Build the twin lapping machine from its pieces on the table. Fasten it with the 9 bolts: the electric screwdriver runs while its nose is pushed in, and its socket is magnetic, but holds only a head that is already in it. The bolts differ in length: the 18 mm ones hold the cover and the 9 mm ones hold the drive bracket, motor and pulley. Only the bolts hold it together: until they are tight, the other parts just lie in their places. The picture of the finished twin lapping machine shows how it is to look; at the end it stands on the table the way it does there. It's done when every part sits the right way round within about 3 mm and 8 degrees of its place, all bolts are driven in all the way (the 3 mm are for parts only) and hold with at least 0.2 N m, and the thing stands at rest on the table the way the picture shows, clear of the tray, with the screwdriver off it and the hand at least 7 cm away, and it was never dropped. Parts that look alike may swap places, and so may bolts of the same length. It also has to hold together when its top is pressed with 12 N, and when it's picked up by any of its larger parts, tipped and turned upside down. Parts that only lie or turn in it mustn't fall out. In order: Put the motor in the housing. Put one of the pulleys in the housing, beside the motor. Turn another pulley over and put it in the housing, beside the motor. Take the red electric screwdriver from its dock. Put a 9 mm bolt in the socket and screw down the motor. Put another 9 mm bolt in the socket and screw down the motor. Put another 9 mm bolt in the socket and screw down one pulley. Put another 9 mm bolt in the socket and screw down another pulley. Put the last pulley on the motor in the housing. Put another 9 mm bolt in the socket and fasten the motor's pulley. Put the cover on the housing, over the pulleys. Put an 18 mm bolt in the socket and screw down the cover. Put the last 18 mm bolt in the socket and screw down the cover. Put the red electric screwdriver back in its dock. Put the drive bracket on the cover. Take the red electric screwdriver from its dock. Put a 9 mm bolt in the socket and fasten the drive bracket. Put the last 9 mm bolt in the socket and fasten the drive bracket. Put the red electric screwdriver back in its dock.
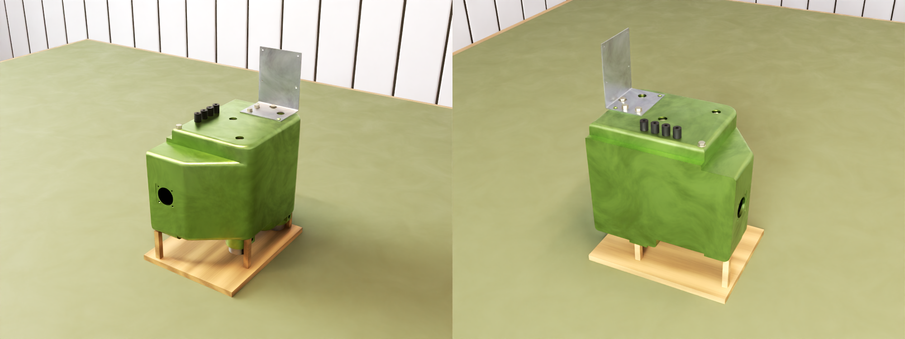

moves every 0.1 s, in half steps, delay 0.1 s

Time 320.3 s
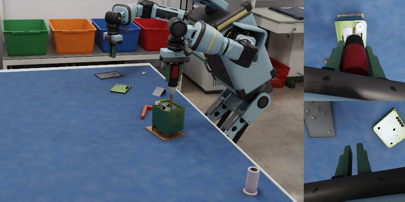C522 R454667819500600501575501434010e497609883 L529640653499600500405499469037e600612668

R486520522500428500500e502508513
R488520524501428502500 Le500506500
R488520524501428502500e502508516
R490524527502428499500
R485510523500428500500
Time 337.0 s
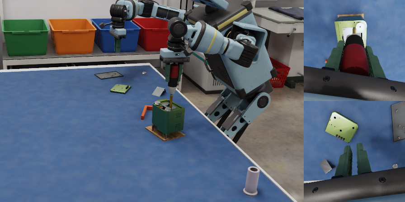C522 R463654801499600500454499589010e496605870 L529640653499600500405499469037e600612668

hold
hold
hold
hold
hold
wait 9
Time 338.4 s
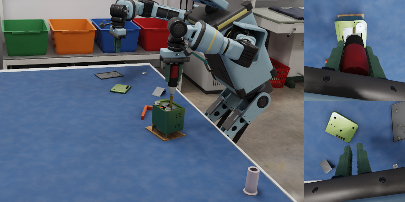C522 R463654801499600500454499589010e496605870 L529640653499600500405499469037e600612668

hold
hold
hold
hold
hold
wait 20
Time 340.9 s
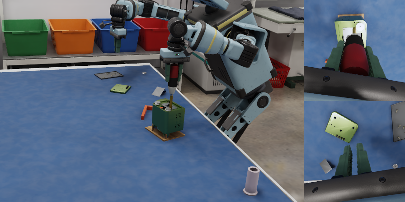C522 R463654801499600500454499589010e496605870 L529640653499600500405499469037e600612668

hold
hold
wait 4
R497502500500504500500
R495504504500510500500
R494508509500522500500
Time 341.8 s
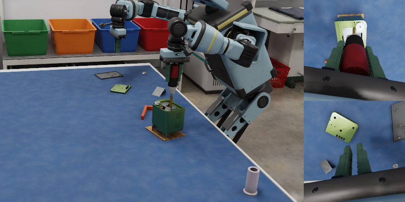C522 R462654801499600500455499589010e496605870 L529640653499600500405499469037e600612668

R495512514500536500500
R496518518500548500500
R494522522500560500500e501500522
R493524525500568500503 Le499508498
R493522527500570500500
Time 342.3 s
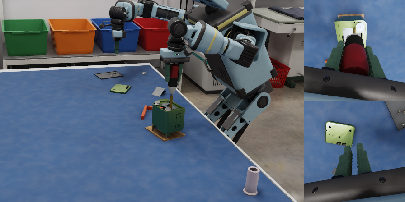C522 R461657806499600500491500600010e496606874 L529640653499600500405499469037e600612668

R493524527502570499500
R492520526500570500500e502500520
R493524525500570500500
R493522525500570500500
R490522524499570498503
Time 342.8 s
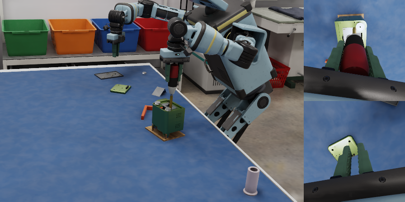C522 R459663813499600501550500587013e497608881 L529640653499600500405499469037e599614668

R492526526499570498500
R492526526500570500500
R494524526500570500500e504500519
R493522527500570500500
R492520526500570500500
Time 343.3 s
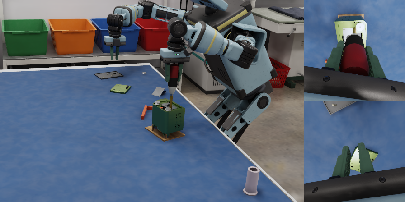C522 R457670821500600500595500530016e497609887 L529640653499600500405499469037e600613668

R493524527502570499504
R493524527500570500500
R494524526500572500500
R495524528500570500500
R493524527500570500500
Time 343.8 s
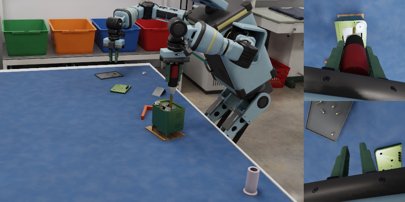C522 R455677829500600500593500463020e498612892 L529640653499600500405499469037e600613668

R493524527500570500500e504502516
R493522527502570499505
R493520527502570499500
R493522527500570500500
R493522527501570502500
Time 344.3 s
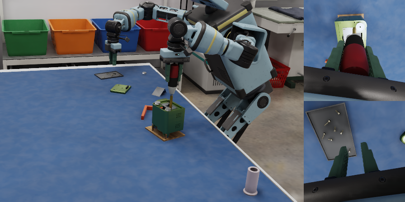C522 R454683837500600501549500413025e500613897 L529640653499600500405499469037e600613668

R493526525500566500500
R495530521500558500500
R496534518500546500500e502506506
R495532511500532500500
R496528505500518500500
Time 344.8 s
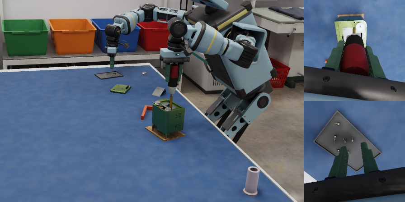C522 R453691844500600500494500400025e501616900 L529640653499600500405499469037e600613668

R498522501
R499514498
R499506498500500500500
hold
hold
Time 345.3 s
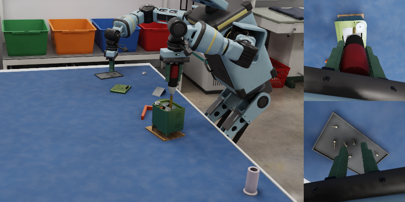C522 R452696845500600500485500401025e500618900 L529640653499600500405499469037e600613668

hold
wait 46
R500500500500500500496
R499504498500502500500
R499512498500504500494
R499520498500506500500
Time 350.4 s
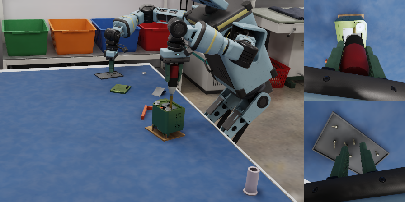C522 R452696845500600500484500401016e501618900 L529640653499600500405499469037e600613668

R499524498500508500496
R500524497502508499500
R502522499
R499516498501502502500
R499510498
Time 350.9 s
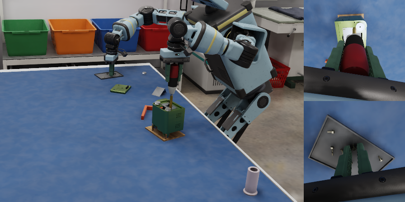C522 R452702845500600501479501402012e500621899 L529640653499600500405499469037e600613668

hold
hold
R500500500500500500496
hold
R499500498500500500497
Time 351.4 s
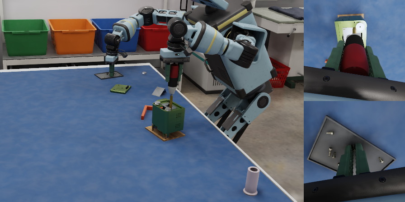C522 R452703845500600501479501402007e500621899 L529640653499600500405499469037e600613668

hold
hold
R498500501
R496500505
R496500508
R496500505500500500507
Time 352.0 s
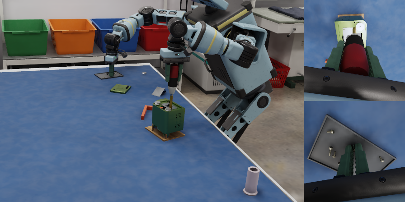C522 R452703845499600501479501402006e500621899 L529640653499600500405499469037e600613668

hold
hold
R500502500
R502500499
R503498498
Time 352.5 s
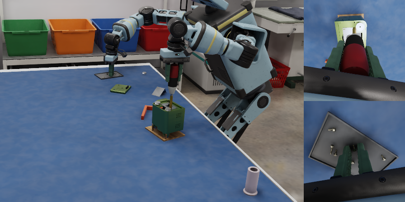C522 R452703846499600501479501402013e500622899 L529640653499600500405499469037e600613668

R506494498
R510492497
R510492497
R508492497
R505494496
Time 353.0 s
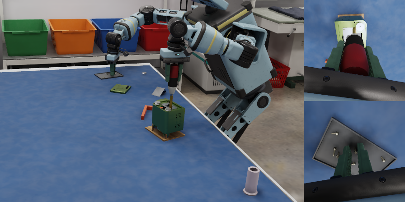C522 R454701846499600501479501402013e501621901 L529640653499600500405499469037e600613668

R502498496
R500500497
hold
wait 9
R499500498500500500496
R500502500
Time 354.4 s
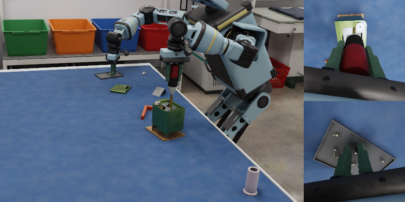C522 R455700845499600501479501402012e501620901 L529640653499600500405499469037e600613668

R502506499
R502510499
R499512498
R499512498
R500510500
